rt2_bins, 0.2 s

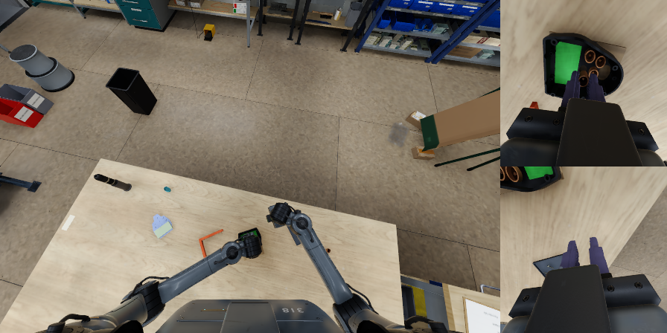R 280 -120 97, 0 0 -100, 96 29 0, 21. L 159 -5 63, -2 0 -100, -95 -31 2, 16. Base. Head 0 69. Camera 216 0 970, 36 0 -93, 0 -100 0

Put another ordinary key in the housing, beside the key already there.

0 128 128 128 128 128 128 198 128 128 126 128 128 128 232 128 128 128 128 128
